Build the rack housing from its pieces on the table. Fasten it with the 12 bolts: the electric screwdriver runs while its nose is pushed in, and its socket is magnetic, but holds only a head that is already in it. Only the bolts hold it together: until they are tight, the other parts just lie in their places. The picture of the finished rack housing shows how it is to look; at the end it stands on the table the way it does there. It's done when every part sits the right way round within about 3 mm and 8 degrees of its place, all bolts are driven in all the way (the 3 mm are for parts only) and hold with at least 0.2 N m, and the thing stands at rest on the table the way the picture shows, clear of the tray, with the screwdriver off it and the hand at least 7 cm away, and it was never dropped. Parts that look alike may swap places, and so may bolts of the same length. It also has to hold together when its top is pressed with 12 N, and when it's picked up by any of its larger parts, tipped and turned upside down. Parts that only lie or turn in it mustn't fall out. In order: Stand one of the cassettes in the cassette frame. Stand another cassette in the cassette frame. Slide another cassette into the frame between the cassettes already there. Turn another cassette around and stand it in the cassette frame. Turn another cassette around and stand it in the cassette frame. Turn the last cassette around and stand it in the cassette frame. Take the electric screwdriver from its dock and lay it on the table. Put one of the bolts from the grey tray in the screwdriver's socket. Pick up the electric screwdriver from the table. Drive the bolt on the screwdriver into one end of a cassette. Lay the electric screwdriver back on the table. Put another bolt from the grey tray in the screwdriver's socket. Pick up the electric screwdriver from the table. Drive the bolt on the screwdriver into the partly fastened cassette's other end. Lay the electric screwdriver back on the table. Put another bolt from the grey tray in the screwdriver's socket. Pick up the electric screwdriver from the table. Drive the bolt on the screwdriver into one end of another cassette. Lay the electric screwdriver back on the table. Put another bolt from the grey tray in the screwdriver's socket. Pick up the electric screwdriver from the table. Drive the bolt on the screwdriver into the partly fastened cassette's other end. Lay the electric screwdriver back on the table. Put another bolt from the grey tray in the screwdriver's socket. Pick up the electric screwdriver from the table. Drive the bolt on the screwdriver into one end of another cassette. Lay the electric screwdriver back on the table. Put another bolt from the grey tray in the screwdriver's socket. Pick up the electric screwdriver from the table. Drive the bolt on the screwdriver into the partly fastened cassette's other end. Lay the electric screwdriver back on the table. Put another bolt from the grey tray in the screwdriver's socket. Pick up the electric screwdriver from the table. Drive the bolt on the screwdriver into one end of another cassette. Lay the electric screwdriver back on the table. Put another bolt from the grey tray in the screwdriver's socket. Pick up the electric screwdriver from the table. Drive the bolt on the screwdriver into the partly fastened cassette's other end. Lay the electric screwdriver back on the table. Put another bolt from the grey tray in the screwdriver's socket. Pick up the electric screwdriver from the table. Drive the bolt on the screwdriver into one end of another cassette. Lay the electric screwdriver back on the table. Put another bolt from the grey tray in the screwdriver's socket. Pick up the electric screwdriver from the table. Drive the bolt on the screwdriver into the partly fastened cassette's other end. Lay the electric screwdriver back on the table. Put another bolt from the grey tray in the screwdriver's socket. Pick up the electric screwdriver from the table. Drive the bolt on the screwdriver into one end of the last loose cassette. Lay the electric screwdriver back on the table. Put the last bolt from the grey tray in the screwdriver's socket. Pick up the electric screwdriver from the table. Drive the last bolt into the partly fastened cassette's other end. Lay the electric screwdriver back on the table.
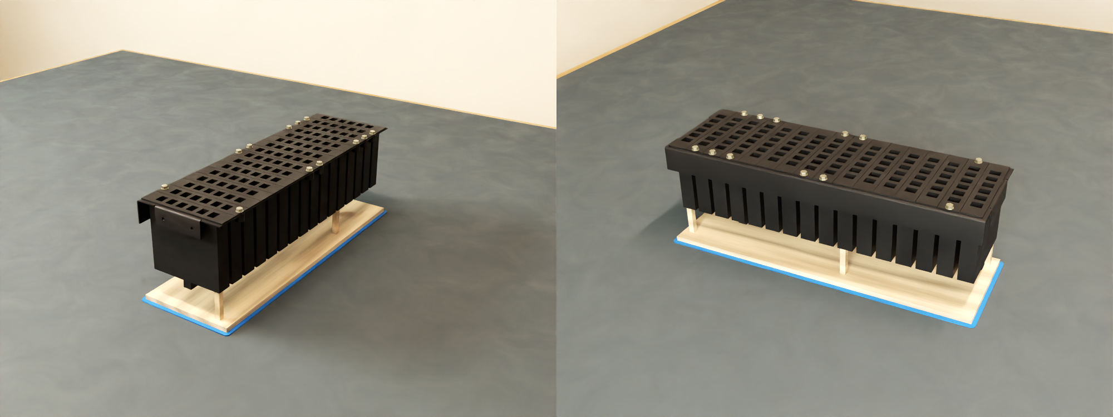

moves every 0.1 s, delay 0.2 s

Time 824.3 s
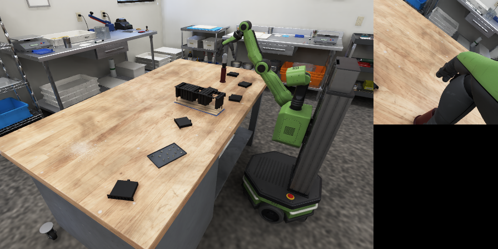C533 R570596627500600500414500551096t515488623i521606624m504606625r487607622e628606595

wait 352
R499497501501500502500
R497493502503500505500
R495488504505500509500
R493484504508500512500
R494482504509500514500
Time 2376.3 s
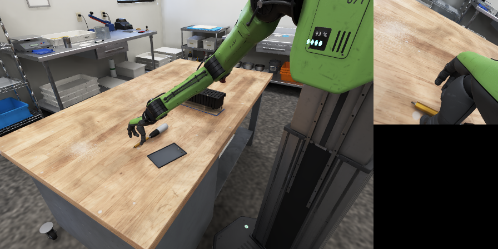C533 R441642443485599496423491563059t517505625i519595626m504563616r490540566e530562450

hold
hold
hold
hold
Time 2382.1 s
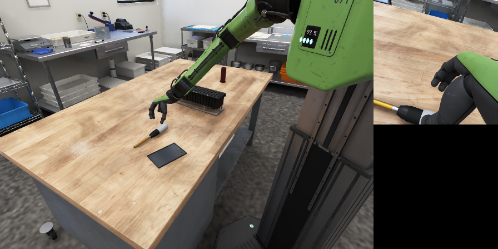C533 R463632469476594474425499567052t515514624i524580625m506581626r490540566e546537477

R505506500
hold
hold
hold
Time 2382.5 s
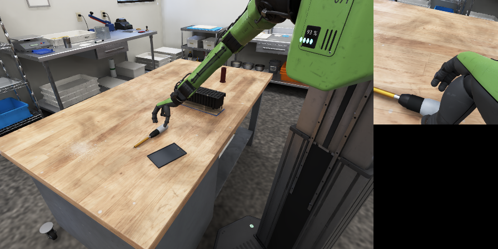C533 R466636468476592468424503565052t515514624i524580625m506581626r490540566e549541476

hold
hold
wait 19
R500503500500500501500
R499508500
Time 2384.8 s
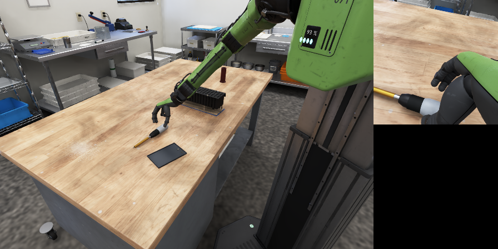C533 R466636468476592468424503565052t515514624i524580625m506581626r490540566e549541476

R499514500500500502500
R499518500
R500518500
R500515500500500501500
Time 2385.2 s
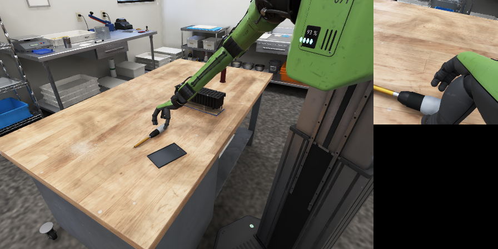C533 R466640468475591468424502565052t515514624i524580625m506581626r490540566e550546473

R500511500
R501508500
R500504500
hold
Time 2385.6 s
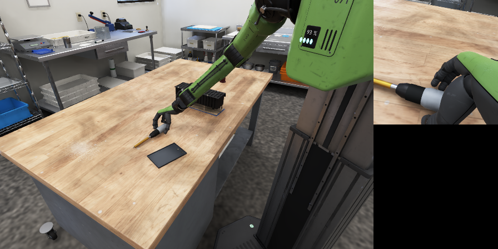C533 R466646469474591468424501565052t515514624i524580625m506581626r490540566e552553468

hold
R500501498500500500500
hold
R500501498
Rt500505500i500495500m500495500
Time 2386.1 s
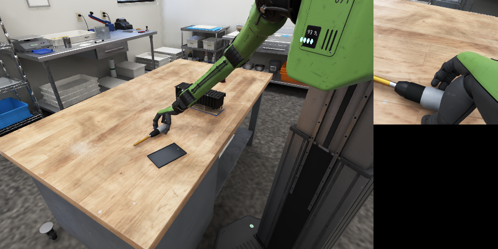C533 R466647469474591469424500565052t515514624i524580625m506580625r490540566e552554468

hold
Rt500505500i500495500m500495500
Rt500504500i500495500m500495500
Rt500504500i500495500m500494500
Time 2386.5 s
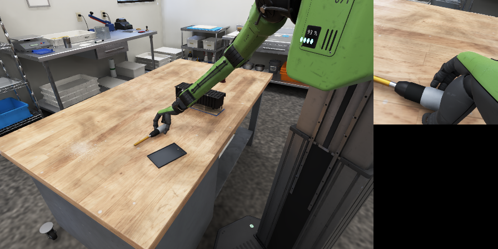C533 R466647469474591469424500565044t515517624i524576625m506577626r490540565e552554468

Ri500495500
Rt500504500i500495500m500494500
Rt500504500i500501500m500494500
Rt500504500i500501500m500494500
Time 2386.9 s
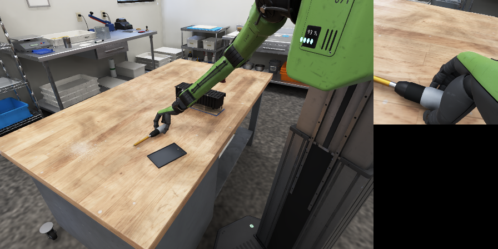C533 R466647469474591469424500565035t515522624i524571625m506572626r490540565e552554468

Rt500501500m500499500
Rt500503499i500496499m500497498
Rt500507498i499494499m500495498r500501498
Rt501509498i499493499m499494498r500500497
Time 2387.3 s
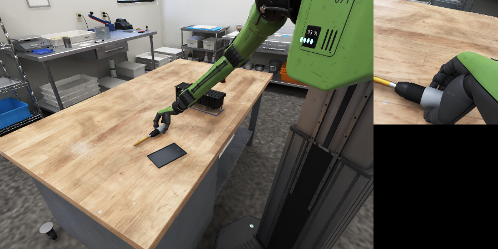C533 R466647469474591469424500565032t515524624i524572625m507569626r490540565e552554468

Rr500500497
Rt501509498i500495499r500500497
Rm500496499r500500497
Rr500500497
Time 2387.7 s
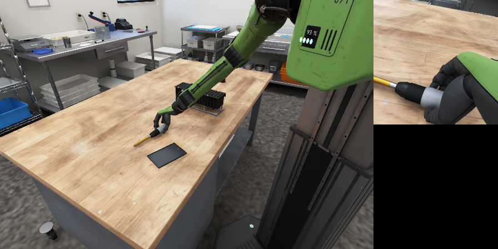C533 R466647469474591469424500565029t515524624i524569625m506568625r490540562e552554468

Rt501512498i499494499m500495499r500501497
Rt502518495i499491498m500492497
Rt502519495r500501498
Rt502520495i499490498m500491497r500501498
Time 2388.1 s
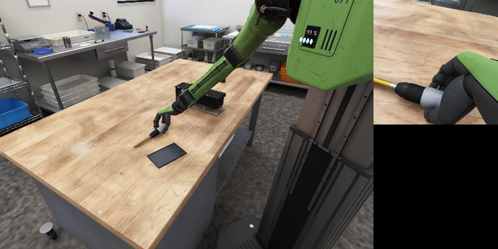C533 R466647468474591468424500565029t515525624i524569625m506568625r490541558e552554468

Ri498489498
hold
hold
hold
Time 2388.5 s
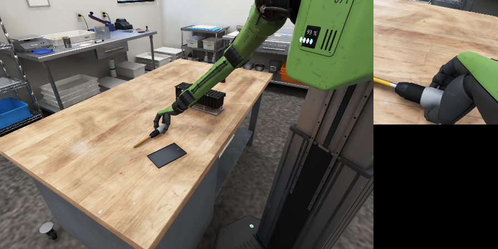C533 R466647468474591468424500565028t515526624i524569625m506567625r490543557e552554467

hold
Ri499489497
hold
hold
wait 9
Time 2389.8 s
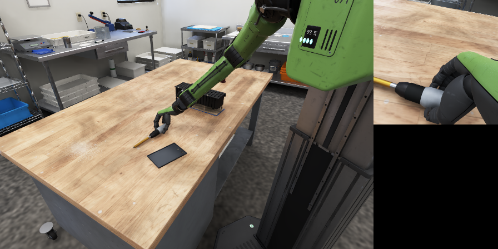C533 R466647468474591468424500565028t515526624i524569625m506567625r490543556e552554467

Rm499492498
hold
Rt501519494
hold
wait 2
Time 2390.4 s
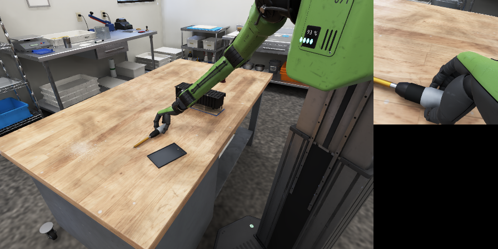C533 R466647468474591468424500565028t515526624i524569625m506567625r490543556e552554467

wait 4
Rm500492498
hold
hold
R500497500
R500487500500501499500
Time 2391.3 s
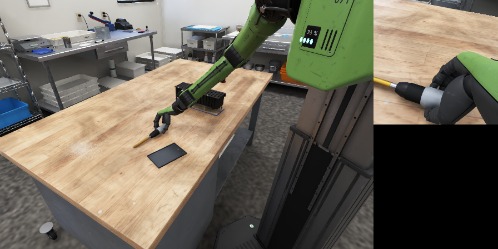C533 R466647468474591469424500565028t515526624i524569625m506567625r490543556e552554467

R498476499500499499500
R494469497500494500500
R490471495500489501500
R486478495501482504500
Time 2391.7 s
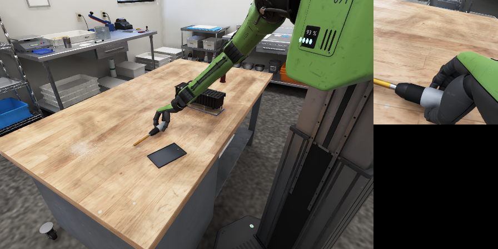C533 R465642468475592469424501565028t515525624i524569625m506567626r490543556e551549471

R484485496502478506500
R485486497503477508500
R487485497504477509500
R488484497505477510500
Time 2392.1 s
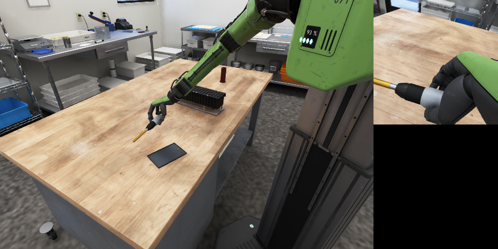C533 R460633466478591465411496545028t515525624i524569625m506567626r490543556e546540476

R489482497505477511500
R490481497504478511500
R491480498504479512500
R494479499505480513500
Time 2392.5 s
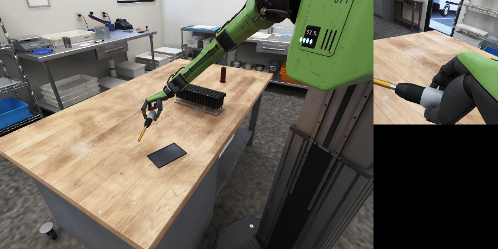C533 R455626465478591464402481510028t515525624i524569625m506567626r490543556e543539476

R496478500505480514500
R497477501505480514500
R497476501505480514500
R498475500505481515500
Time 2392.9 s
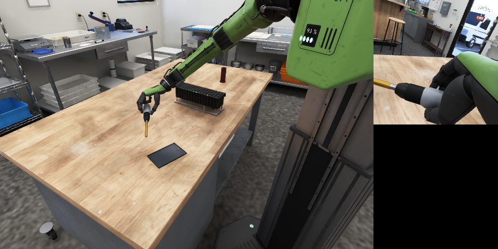C533 R452617465472589464410463478028t515525624i524569625m506567626r490543556e539538475

R500475501504482516500
R502473501504482517500
R504473502504482517500
R506473503504483518500
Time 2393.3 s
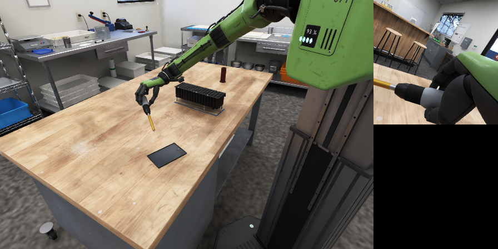C533 R450607465463585462430448452028t515525624i524569625m506567626r490543556e536536475

R507475504504484518500
R508477503503486516500
R507480502502489513500
R505485502501492509500
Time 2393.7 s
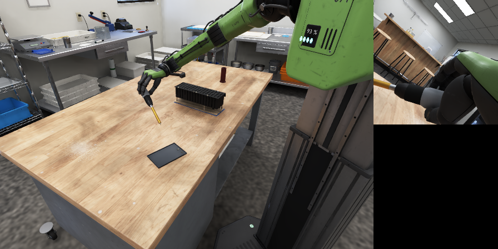C533 R452595467452576457461437433028t515525624i524568625m506567626r490543556e533534475

R503490501501495506500
R501495500
hold
hold
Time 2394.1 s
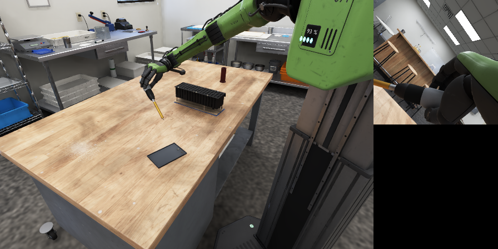C533 R454589468446570453479435427028t515525624i524568625m506567626r490543556e532533475

R501499500499500500500
hold
hold
hold
R501499501 B500500495
